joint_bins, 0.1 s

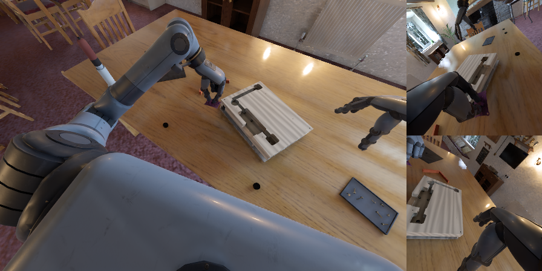R joints -7 69 19 141 72 -79 22, 453 -300 194, -1 0 -100, 94 34 -1, 96, tips 17 -13 122, 29 106 123, 6 107 125, -18 107 121. L joints 26 47 -15 125 84 -89 -16, 468 123 131, -11 -2 -99, -27 96 1, 0, tips 17 -36 123, 24 -55 125, 6 -44 70, -13 -40 63. Torso joints 553. Base. Head 21 62. Camera 110 23 528, 44 17 -88, 36 -93 0

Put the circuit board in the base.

128 128 128 128 128 128 128 255 128 128 128 128 128 128 128 128 128 128 128 128 140 120 117 120 129 127 118 1 128 128 128 128 128 128 128 128 128 128 128 128 128 128 128 128 128 128
